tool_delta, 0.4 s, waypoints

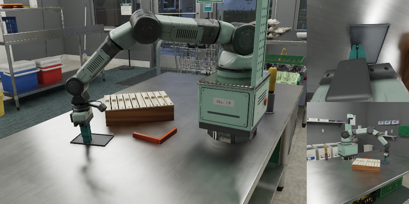R -273 497 1071, 7 100 0, 9 -1 100, 6. Camera 513, -1 31 95, 100 3 0

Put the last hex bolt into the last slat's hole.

R499503492499500486494
